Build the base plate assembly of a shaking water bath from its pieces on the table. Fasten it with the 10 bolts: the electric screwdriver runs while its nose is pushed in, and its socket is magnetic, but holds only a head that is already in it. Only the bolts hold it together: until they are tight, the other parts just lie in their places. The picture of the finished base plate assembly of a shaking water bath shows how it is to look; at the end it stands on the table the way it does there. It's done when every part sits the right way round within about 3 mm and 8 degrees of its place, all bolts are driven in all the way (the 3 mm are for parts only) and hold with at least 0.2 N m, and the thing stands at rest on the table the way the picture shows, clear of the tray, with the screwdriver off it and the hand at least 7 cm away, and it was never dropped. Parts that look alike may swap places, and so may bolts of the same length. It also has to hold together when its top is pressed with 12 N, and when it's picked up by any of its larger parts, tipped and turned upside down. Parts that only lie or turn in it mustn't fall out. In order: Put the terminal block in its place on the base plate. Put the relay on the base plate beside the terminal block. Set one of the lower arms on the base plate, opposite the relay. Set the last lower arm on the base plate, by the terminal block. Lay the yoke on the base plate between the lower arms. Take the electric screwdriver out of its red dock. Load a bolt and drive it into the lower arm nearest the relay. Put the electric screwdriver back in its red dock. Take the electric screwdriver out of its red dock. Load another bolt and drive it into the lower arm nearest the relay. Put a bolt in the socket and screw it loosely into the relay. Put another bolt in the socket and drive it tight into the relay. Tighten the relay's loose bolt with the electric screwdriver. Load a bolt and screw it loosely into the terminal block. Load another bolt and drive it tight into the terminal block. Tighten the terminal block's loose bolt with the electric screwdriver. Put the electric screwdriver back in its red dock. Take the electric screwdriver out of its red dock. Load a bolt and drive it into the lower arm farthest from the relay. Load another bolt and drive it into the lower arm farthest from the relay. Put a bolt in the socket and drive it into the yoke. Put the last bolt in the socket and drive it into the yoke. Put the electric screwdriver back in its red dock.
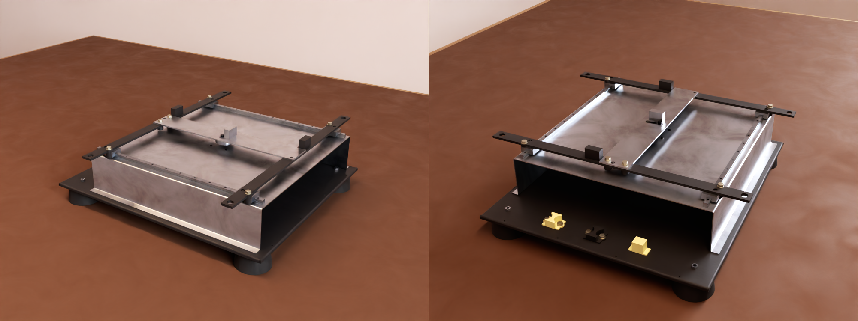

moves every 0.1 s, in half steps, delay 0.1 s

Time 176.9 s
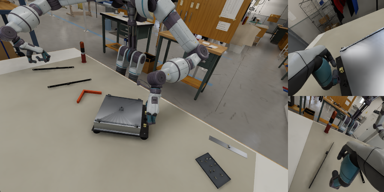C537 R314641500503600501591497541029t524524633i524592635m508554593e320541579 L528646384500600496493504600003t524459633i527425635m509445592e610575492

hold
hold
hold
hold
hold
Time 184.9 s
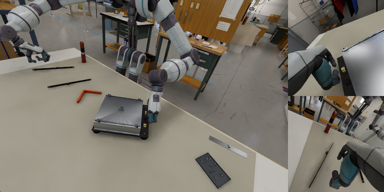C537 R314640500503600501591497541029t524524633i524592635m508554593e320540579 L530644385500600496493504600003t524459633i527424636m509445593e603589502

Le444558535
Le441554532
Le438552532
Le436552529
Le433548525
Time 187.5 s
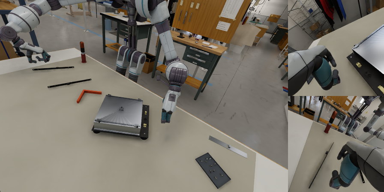C537 R314641500503600501591497541029t524524633i524592635m508554593e320541579 L550634379501600498519502598003t524459633i527424636m509445593e578610513

L581456479501530502500
L571460479501526502500
L553472486503520500500
L537482491503512500500
L520492497500506500500
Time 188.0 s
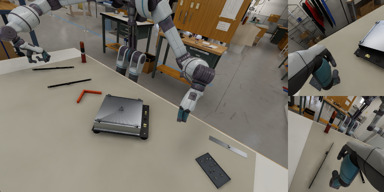C537 R315641500503600501591497541029t524524633i524592635m508554593e320541579 L568624374500600500542500591003t524459633i527424636m509445593e595597505

L504496499
hold
hold
hold
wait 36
R505504509
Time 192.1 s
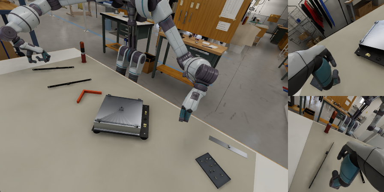C537 R314641500503600501591497541029t524524633i524592635m508554593e320541579 L570623374500600500544500590003t524459633i527424636m509445593e597595505

R512510521
R523520538500498500500
R531528552
R538536567e498502558
R542540574
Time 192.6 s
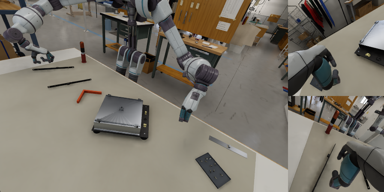C537 R319645508503600502591497542029t524524633i524592635m508554593e319542586 L570623374500600500544500590003t524459633i527424636m509445593e597595505

R538542567
R529542551
R515538529
R503532510
R498524501
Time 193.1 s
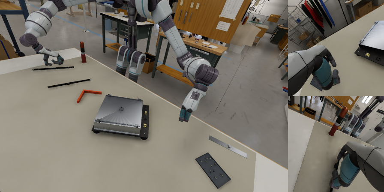C537 R328656523502600501591497542029t524524633i524592635m508554593e320544598 L570623374500600500544500590003t524459633i527424636m509445593e597595505

R500514497
R502506496
R502502496
R502502493e500496490
R504500489
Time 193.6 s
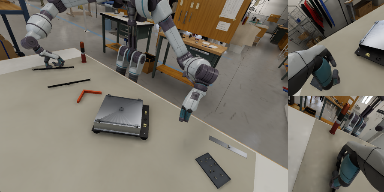C537 R328660522503600502591497542029t524524633i524592635m508554593e321546596 L570623374500600500544500590003t524459633i527424636m509445593e597595505

R506500488
R507502489
R504500489
R502498490
R504500492
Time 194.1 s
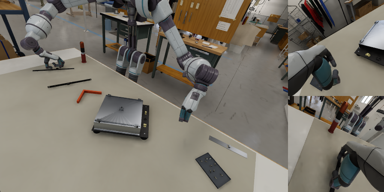C537 R329660519503600502591497542029t524524633i524592635m508554593e321546594 L570623374500600500544500590003t524459633i527424636m509445593e597595505

R505500491
R505498491
R502494493
R500486497
R500474500t500501500i500499500
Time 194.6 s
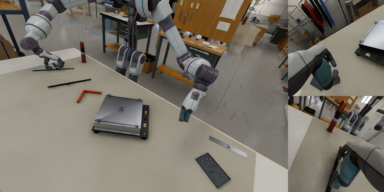C537 R330659517503600502591497542029t524524633i524592635m508554593e321547592 L570623374500600500544500590003t524459633i527424636m509445593e597595505

R493460495t500504500i500496500
R482450484t500508500i501492500
R466452464t500510500i501490500e493480472
R449460446t500503500i500499500
R448468442t501504498i501496498m500500498
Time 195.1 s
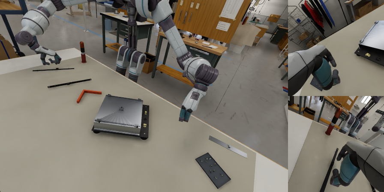C537 R326648513503600501591497542019t524531633i525585635m508554593e319542592 L570623374500600500544500590003t524459633i527424636m509445593e597595505

R452472446t501510496i502490496m500499496
R463478460t502517494i503483493
R476482473t501516495i502485495m500500496
R487490487m500500496
Rt498490505i498510506m500501503
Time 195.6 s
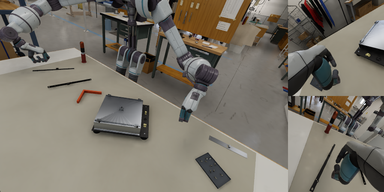C537 R315641501504600502591496542000t526547628i528570629m508553589e320542579 L570623374500600500544500590003t524459633i527424636m509445593e597595505

Rt498488505m500499504
R500502500t499489505
Ri499504502m500501503
R500500500t500498501
hold
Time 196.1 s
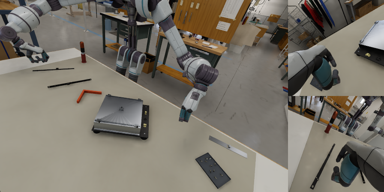C537 R314641500503600501591497542008t524538633i526579635m508553591e320542579 L570623374500600500544500590003t524459633i527424636m509445593e597595505

hold
hold
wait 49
R508506507e497496503
R517514515
R527524524
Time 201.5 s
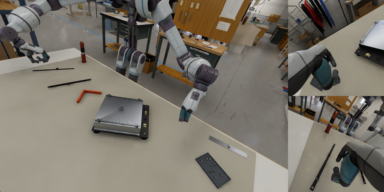C537 R315642501503600502591497542010t524537633i526580635m508555593e320541579 L570623374500600500544500590003t524459633i527424636m509445593e597595505

R538530534
R546538545
R550540552e499506547
R550540552
R544538545
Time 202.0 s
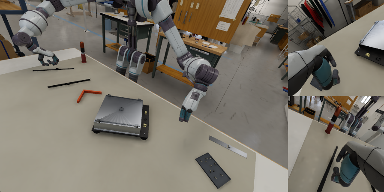C537 R327652513502600502591497542010t524537633i526580635m508555593e320544589 L570623374500600500544500590003t524459633i527424636m509445593e597595505

R531534529
R517532515
R505524503
R501518502
R500510500
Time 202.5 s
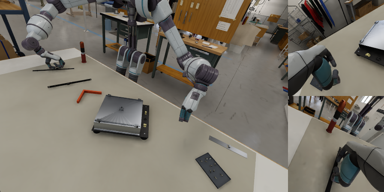C537 R333659518503600502591497542010t524537633i526580635m508555593e321547594 L570623374500600500544500590003t524459633i527424636m509445593e597595505

R500508500
R500506500
R500506500
hold
hold
hold
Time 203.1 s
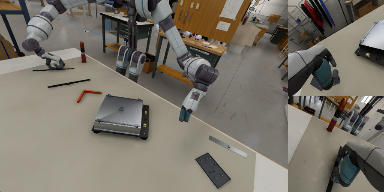C537 R333662518503600502591497542010t524537633i526580635m508555593e321548593 L570623374500600500544500590003t524459633i527424636m509445593e597595505

hold
hold
hold
R498502501500502500500
hold
R498500501
Ri500499500
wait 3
Rt500503500i500497500
Rt500505500i501495500
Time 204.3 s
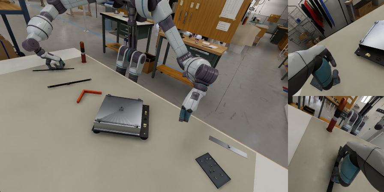C537 R332661518503600502591497541010t524537633i526579635m508555593e321548593 L570623374500600500544500590003t524459633i527424636m509445593e597595505

hold
Ri500498500
Rt500499499
Rt501503498i501495498m500500497
Rt501507496i502491495m500499496
Rt501509496i502490495
Rt501511496i502490496m500500496
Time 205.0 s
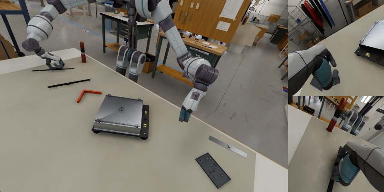C537 R332662518503600502591497541004t524540632i527574635m509554591e321548593 L570623374500600500544500590003t524459633i527424636m509445593e597595505

Rm500500496
Rm500500496
Rm500500496
Ri501490495m500500496
Rm500500496
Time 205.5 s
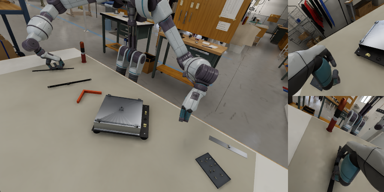C537 R332661518503600502591497541003t525541633i528574635m509554585e321548593 L570623374500600500544500590003t524459633i527424636m509445593e597595505

Rm500500496
Rm500501497
hold
Rm500502499
hold
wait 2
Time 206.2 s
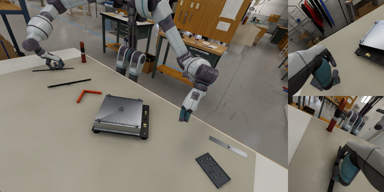C537 R332661518503600502591497541004t524541633i527574635m509556579e321548593 L570623374500600500544500590003t524459633i527424636m509445593e597595505

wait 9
R502496499
R502482499e495484504
R501464494
R502446486500504500500
R509446467500510500500
R517462432500518500500t502510496
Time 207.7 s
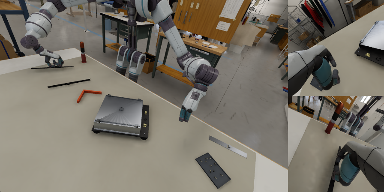C537 R333654517503600501592497540004t524541633i527574635m509556579e320544594 L570623374500600500544500590003t524459633i527424636m509445593e597595505

R524478406500524500500e503506443
R527488399500526500500
R527486399499528498500
R532488405499528498500e509512447
R536486407498530501500 L501498502
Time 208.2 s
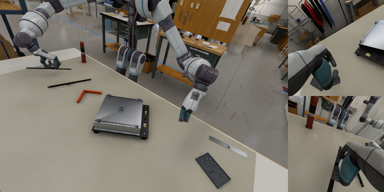C537 R338648496503600501597497522004t524541633i527574635m509556579e321546582 L570623374500600500544500590003t524459633i527424636m509445593e597595505

R541488408498530501500
R550490409497532500500e511508456
R557490411497532500500
R560486416498534501500
R566484419498534501500e509504467
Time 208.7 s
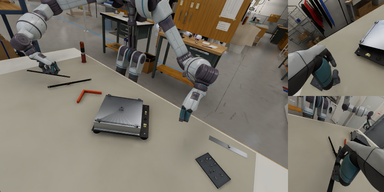C537 R351644468503600500599497491004t524541633i527574635m509556579e324549568 L570623374500600500544500590003t524459633i527424636m509445593e597595505

R570482421497534500500
R571484422497534500500e509500467
R569490426497534500500
R571488425496534501500e511496463
R572486427496536501500
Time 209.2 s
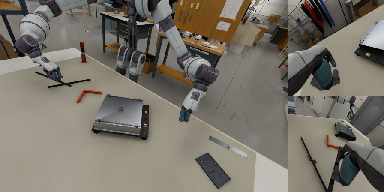C537 R369640446503600500591497459004t524541633i527574635m509556579e327549557 L570623374500600500544500590003t524459633i527424636m509445593e597595505

R573484428497536500500e514488453
R577486430497534500500
R577486430497534500500
R579486432497534500500e521476437
R577486430497536500500
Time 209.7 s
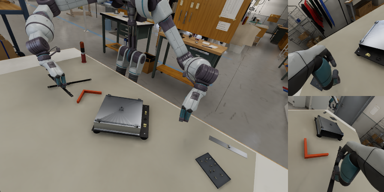C537 R389637426503600499573497432004t524541633i527574635m509556579e332546543 L570623374500600500544500590003t524459633i527424636m509445593e597595505

R577484430497536503500
R581484435497534503500
R585484440497534500500
R587486443497534500500e550520444
R590488449498534501500
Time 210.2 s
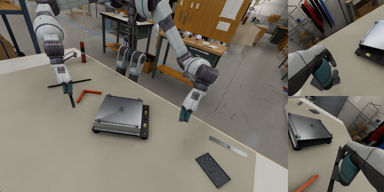C537 R411633407502600498547497412004t524541633i527574635m509556579e341543524 L570623374500600500544500590003t524459633i527424636m509445593e597595505

R593484456497534503500
R598486465497534503500
R601484470497534503500e569538452
R605486477497532503500
R609488482498530501500e581530450
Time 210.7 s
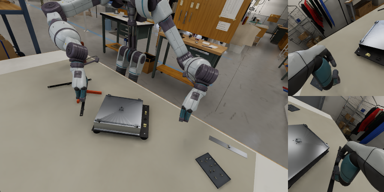C537 R436629396501600497517497401004t524541633i527574635m509556579e358552510 L570623374500600500544500590003t524459633i527424636m509445593e597595505

R601496485498530501500
R584504486498524504500
R561516490500518503500e567546482
R529526495e544550503
R506528498
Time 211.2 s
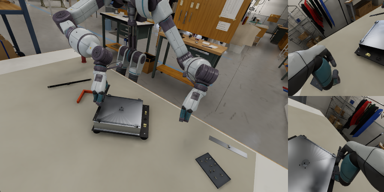C537 R460629391500600497493497400004t525541633i527574635m509556579e379562500 L570623374500600500544500590003t524459633i527424636m509445593e597595505

R497512500
hold
hold
hold
hold
